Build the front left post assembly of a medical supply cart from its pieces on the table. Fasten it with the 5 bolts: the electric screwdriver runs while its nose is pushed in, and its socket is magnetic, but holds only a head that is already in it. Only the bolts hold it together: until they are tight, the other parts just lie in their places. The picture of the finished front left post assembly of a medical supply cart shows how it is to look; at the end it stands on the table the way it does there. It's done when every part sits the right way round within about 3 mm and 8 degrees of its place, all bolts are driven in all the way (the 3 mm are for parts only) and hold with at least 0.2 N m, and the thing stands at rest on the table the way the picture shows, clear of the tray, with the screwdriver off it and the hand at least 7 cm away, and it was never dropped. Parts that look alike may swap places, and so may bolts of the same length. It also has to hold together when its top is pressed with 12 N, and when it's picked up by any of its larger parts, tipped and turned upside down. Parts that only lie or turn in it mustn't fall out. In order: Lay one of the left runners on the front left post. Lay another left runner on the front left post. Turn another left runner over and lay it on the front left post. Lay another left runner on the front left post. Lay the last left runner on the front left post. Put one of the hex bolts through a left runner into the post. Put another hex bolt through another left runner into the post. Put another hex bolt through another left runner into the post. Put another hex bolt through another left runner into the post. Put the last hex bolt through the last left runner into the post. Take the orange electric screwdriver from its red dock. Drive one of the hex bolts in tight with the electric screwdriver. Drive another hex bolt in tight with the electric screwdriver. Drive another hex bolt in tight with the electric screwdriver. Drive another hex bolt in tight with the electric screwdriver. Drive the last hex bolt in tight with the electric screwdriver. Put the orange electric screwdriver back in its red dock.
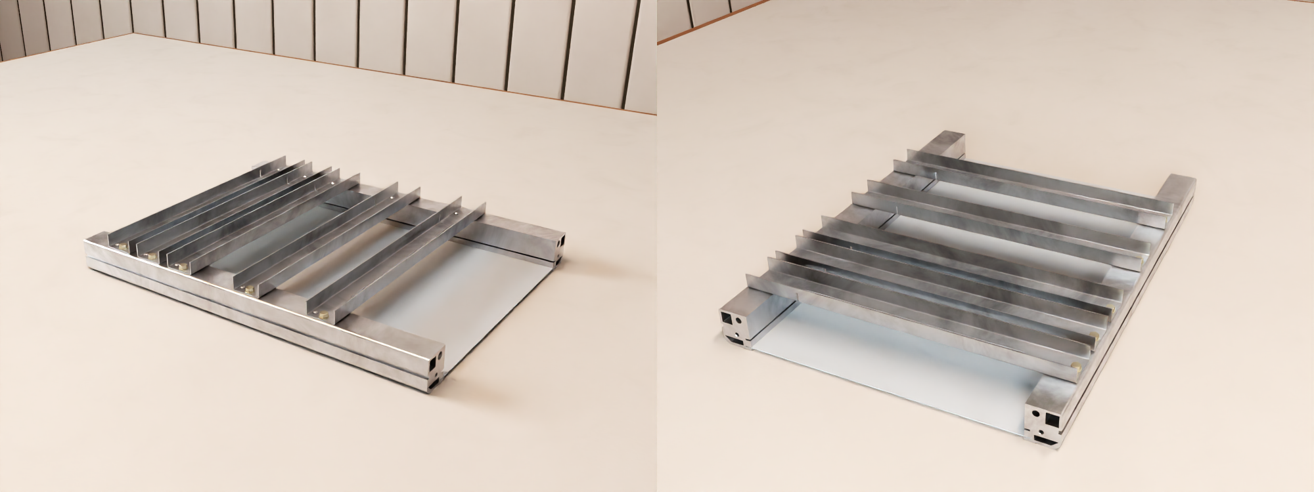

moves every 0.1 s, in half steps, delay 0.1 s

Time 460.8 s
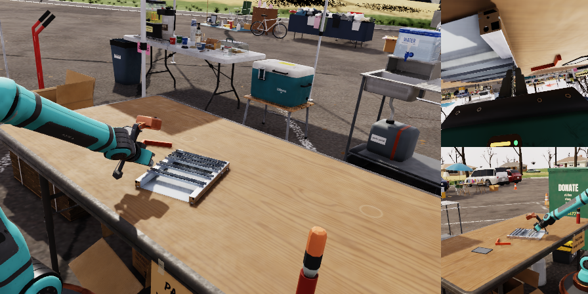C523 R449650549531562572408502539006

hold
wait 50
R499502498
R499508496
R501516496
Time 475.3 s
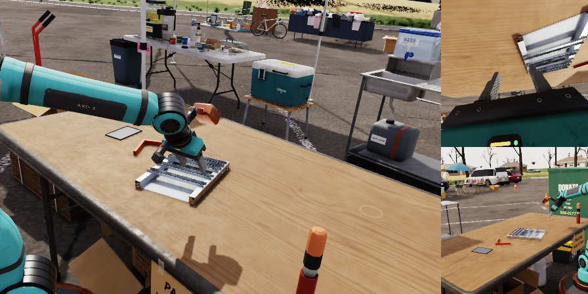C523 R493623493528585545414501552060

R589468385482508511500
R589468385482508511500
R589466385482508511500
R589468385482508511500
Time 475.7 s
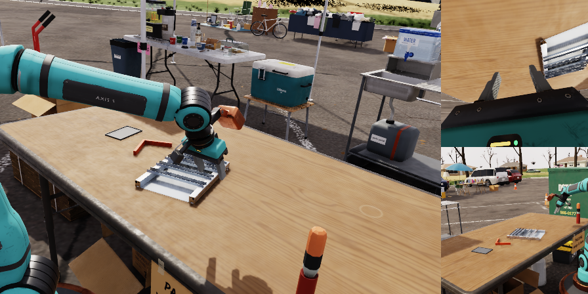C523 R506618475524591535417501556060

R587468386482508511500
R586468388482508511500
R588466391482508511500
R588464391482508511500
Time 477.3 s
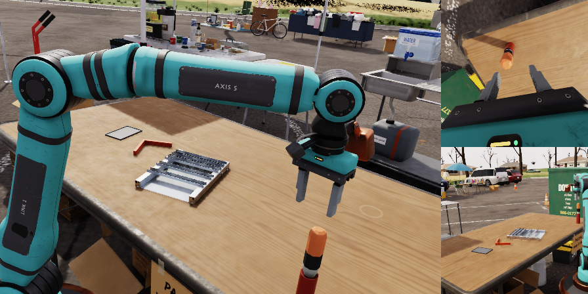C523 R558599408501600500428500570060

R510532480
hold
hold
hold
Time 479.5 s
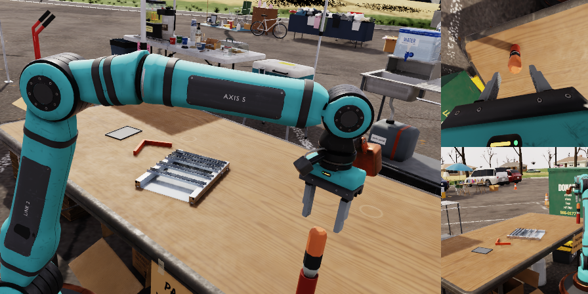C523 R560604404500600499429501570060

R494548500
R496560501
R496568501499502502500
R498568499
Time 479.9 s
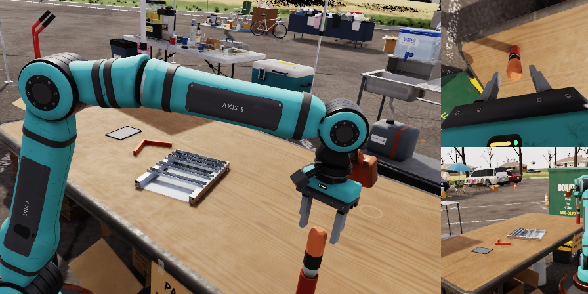C523 R560612404500600499428501570060

R498566499
R498558499
R498544499
R496530499
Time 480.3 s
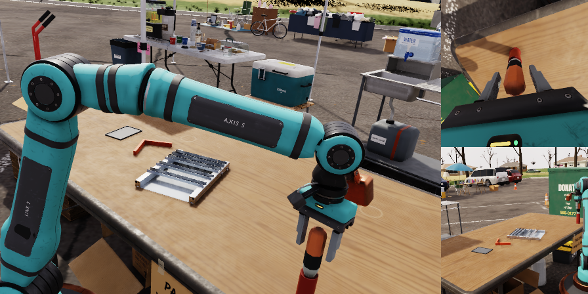C523 R560623404499600498429501570060

R498516499
hold
hold
R498498501500500500460
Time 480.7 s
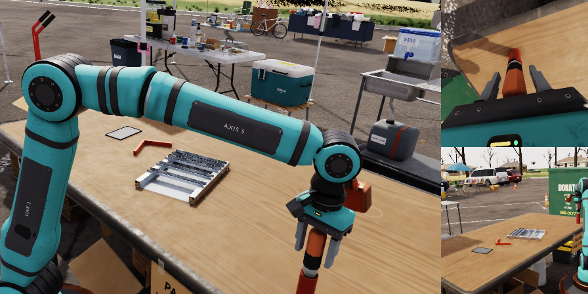C523 R560626404499600498429501570060

R496498499500500500460
R496498499501500498460
R498498499501500498490
R498498499500500500490
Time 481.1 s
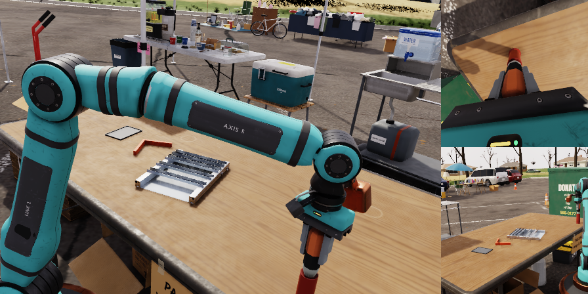C523 R560626404499600499429500570034

R498498499500500500490
hold
hold
hold
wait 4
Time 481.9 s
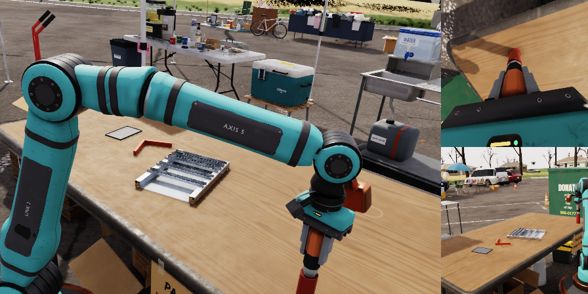C523 R560626404499600499429500570034

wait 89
R498490499
R498476499
R498452501
R498424501
R498402501
R498396499
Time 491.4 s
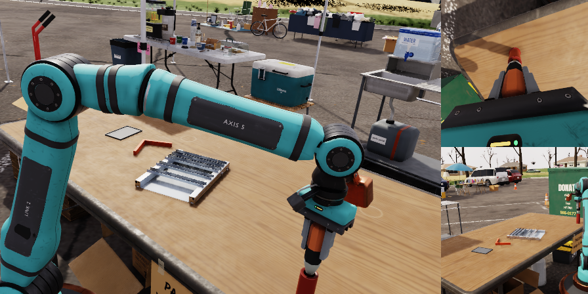C523 R560622404499600499429500570034

R499394498
R496392499
R489398515
R475412547
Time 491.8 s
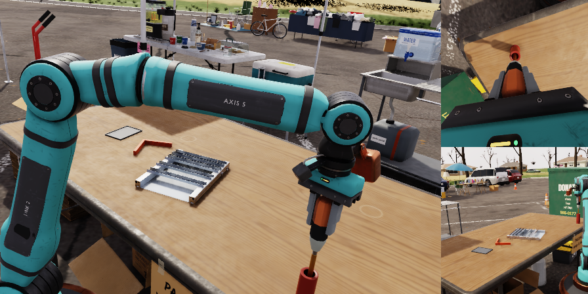C523 R560605404499600499429500571034

R460436582
R447462612
R439484624
R438494629
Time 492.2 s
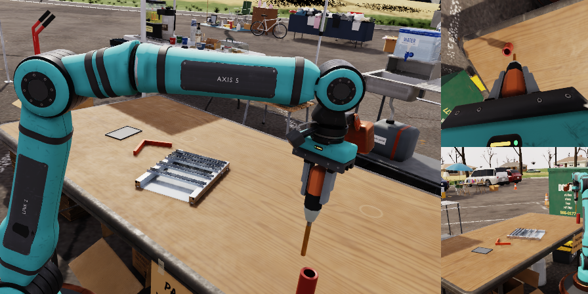C523 R556594414500600498429501571034

R437498631
R437498633
R437498633
R437500633
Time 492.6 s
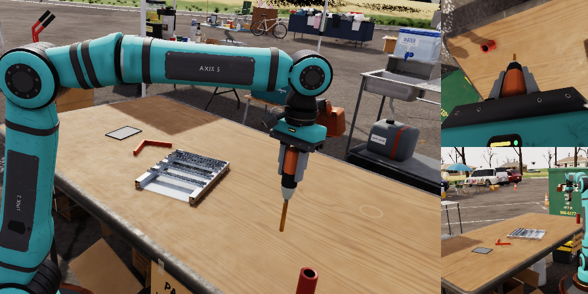C523 R547594435500600498429501571034

R435500633
R435502633
R433502632
R433502630
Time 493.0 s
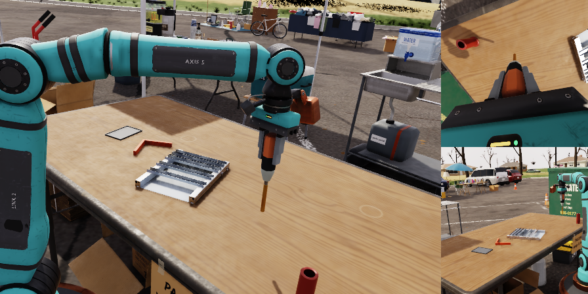C523 R538594453500600498429501571034

R431504630
R432502628
R432500628
R432500628
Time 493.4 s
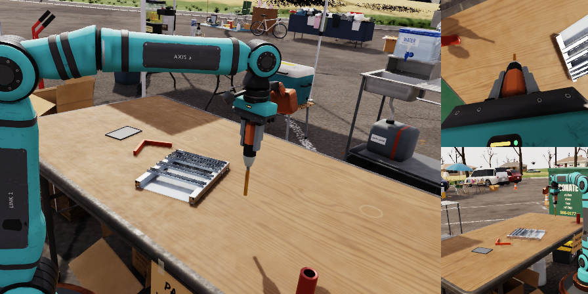C523 R527596477500600498429502571034

R431500630
R431500630
R429502629
R430502627
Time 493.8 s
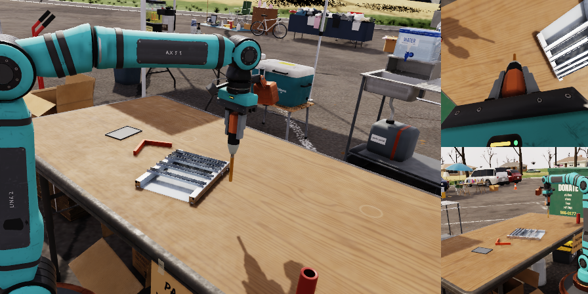C523 R517596497501600498429502571034

R430502627
R429498631
R430498635
R430500635
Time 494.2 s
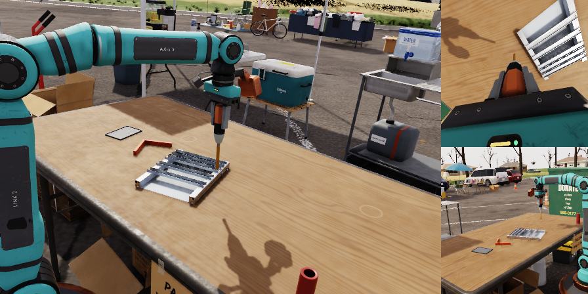C523 R507597517501600498429502571034

R432502636
R434504635
R435506633
R436504629
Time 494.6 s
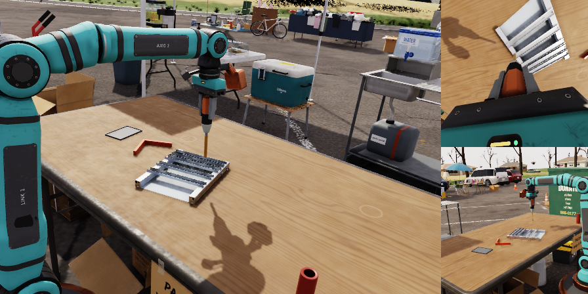C523 R496598539501600499429502571034

R438502628
R439502626
R439502626
R438504629
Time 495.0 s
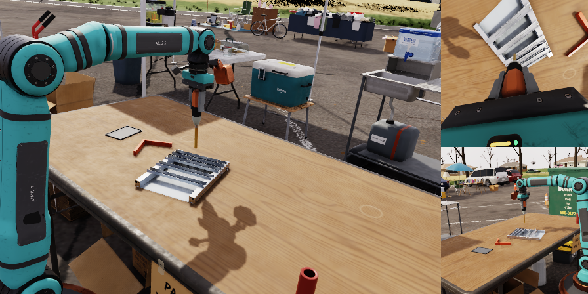C523 R487599559501600499429502571034

R440504630
R443510627
R447520612
R452538590
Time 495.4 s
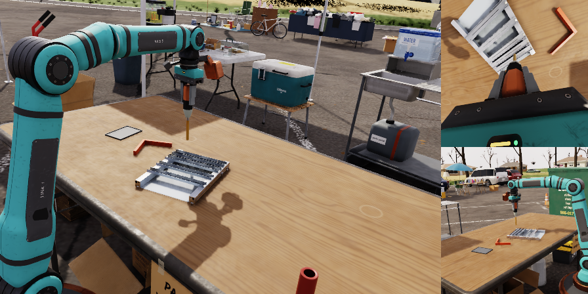C523 R477600580501600499429502571034

R462554564
R476564539
R488562519
R496550507
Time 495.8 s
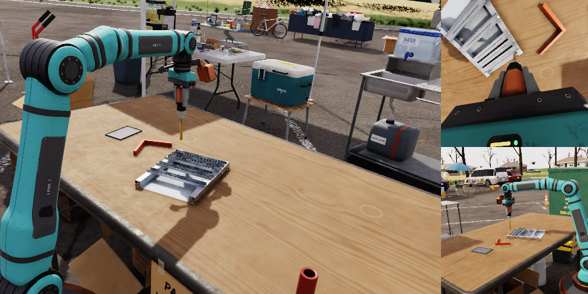C523 R471608592501600499429502571034

R500532500
hold
hold
hold
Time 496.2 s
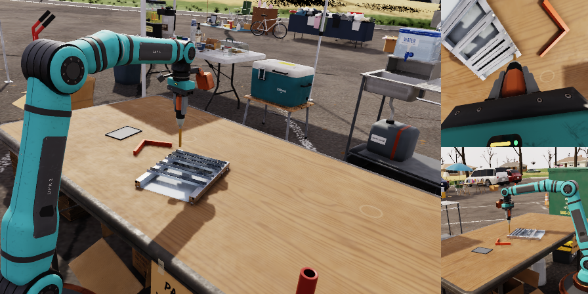C523 R471615593501600499429501570034

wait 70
R499496498
R493498496
R489500495
R486500492
R486500492
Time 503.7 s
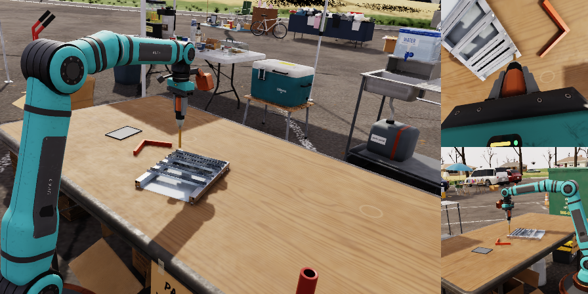C523 R470616593501600500429501570034

R485500493
R485500493
R485500493
R487502494
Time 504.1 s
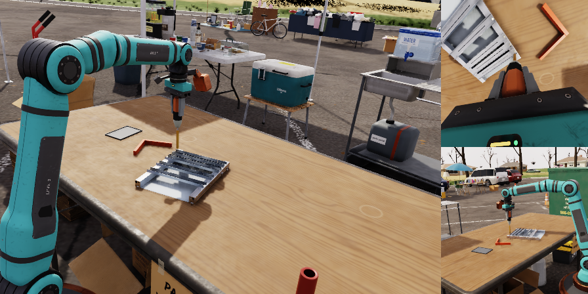C523 R468616592501600500429501570034

R491504495
R495506496
R497506497
R497506497
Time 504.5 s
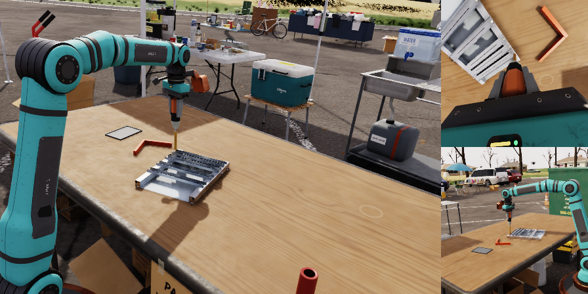C523 R466618592501600500429501570034

R499504498
R499504498
R501496498
hold
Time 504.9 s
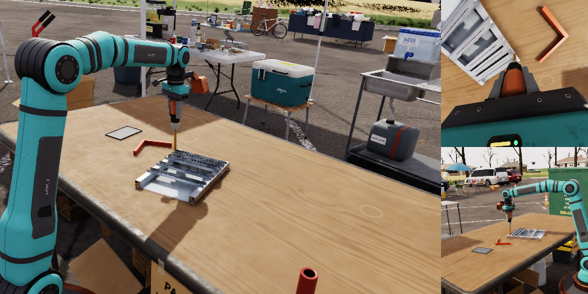C523 R466619592501600500429501570034

hold
hold
hold
hold
